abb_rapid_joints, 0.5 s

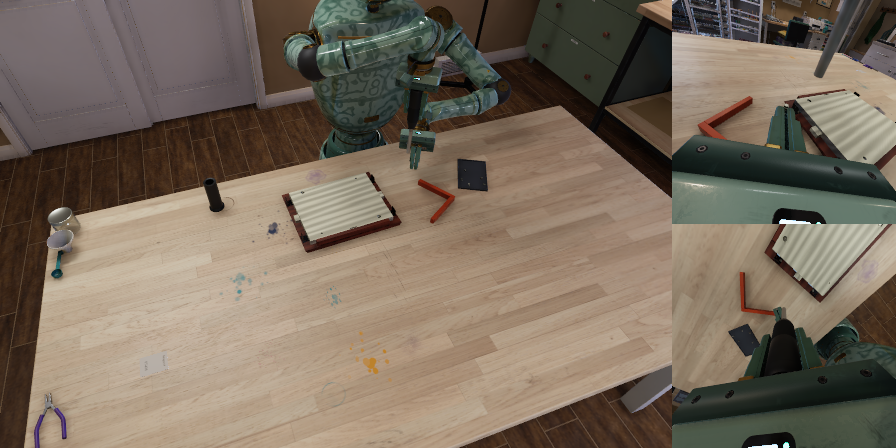R joints 124 12 -81 76 -124 136 55, 523 -32 318, -1 0 -100, -60 -80 1, 33. L joints 72 33 -93 125 2 -76 -75, 521 -4 107, 84 -49 -25, -50 -87 0, 2. Torso joints 212. Base. Camera 1466 -570 1030, -64 20 -74, 32 95 -1
T_ROB_R: MoveAbsJ [123.6,11.7,-81.2,76.5,-124.1,135.7,54.9], vmax, fine, tool0;
T_ROB_R: g_MoveTo 32.9;
T_ROB_L: MoveAbsJ [71.6,32.6,-93.4,125.4,2.4,-76.1,-74.7], vmax, fine, tool0;
T_ROB_L: g_MoveTo 1.8;
Set_torso [212.4];
Set_base [0.0,0.0,0.0];

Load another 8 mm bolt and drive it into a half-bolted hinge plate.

T_ROB_R: MoveAbsJ [122.3,8.0,-81.2,72.9,-124.6,133.8,56.0], vmax, fine, tool0;
T_ROB_R: g_MoveTo 0.0;
T_ROB_L: MoveAbsJ [71.7,32.6,-93.4,125.5,2.4,-76.1,-74.7], vmax, fine, tool0;
T_ROB_L: g_MoveTo 0.0;
Set_base [-0.1,0.0,0.0];
